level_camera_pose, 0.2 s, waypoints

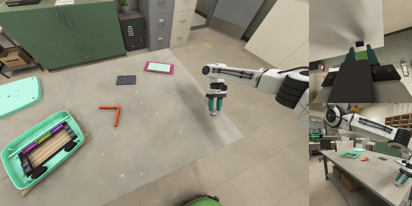R 364 548 325, 4 71 -70, 100 1 6, 37. Base. Head -20 56. Camera 1347, 0 83 56, 100 0 0
R591637331504571430600501506037 B500500500 E500500

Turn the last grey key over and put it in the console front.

R591640330504571430600501506037
